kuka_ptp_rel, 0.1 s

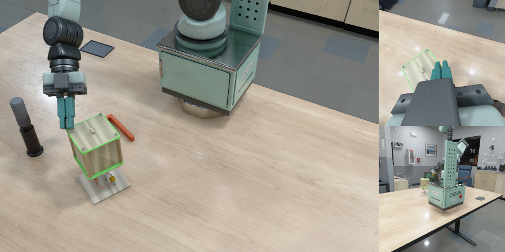R joints 75 53 56 122 56 7 -129, 481 -143 222, 63 43 -64, 56 -83 0, 6. Camera 950 440 893, -63 -34 -70, -48 88 1

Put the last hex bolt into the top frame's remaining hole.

GRIP(0.3)
